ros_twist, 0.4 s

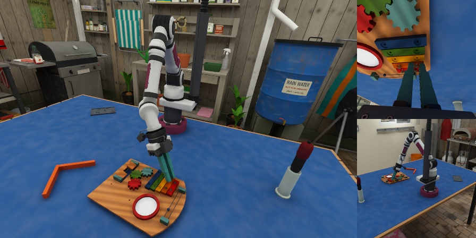R 393 149 44, 15 42 -90, -95 32 -1, 10. Camera 786 292 485, -85 -28 -46, -34 94 7

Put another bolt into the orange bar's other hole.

twist: {linear: {x: 0.006, y: 0.016, z: 0.000}, angular: {x: 0.00, y: 0.00, z: 0.00}}
gripper: {position: 0.010}
